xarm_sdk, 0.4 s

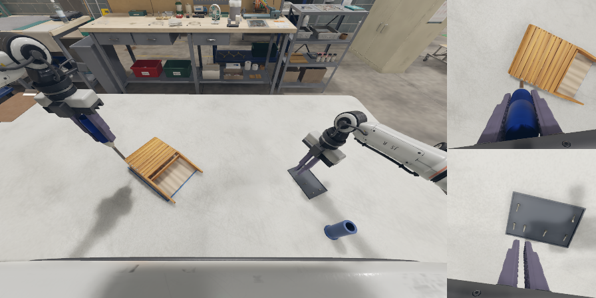R 462 -319 61, -7 21 -98, -90 -44 -3, 9. L 489 408 233, 0 0 -100, -4 -100 0, 37. Base. Head 0 52. Camera 146 1 610, 62 0 -79, 0 -100 0
right.set_servo_cartesian([462.2, -319.4, 60.8, -178.3, 12.4, -63.5])
right.set_gripper_position(62)
left.set_servo_cartesian([489.3, 408.0, 233.4, 179.7, 0.2, -2.1])
left.set_gripper_position(243)
base.move(0.0, 0.0, 0.0)
head.move(0.1, 52.0)

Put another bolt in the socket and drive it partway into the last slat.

right.set_servo_cartesian([463.3, -324.3, 39.2, -179.8, 11.1, -66.8])
right.set_gripper_position(64)
left.set_servo_cartesian([493.2, 420.9, 223.6, 180.1, -0.1, -0.4])
left.set_gripper_position(0)
base.move(-0.1, 0.0, 0.0)
head.move(0.2, 52.1)
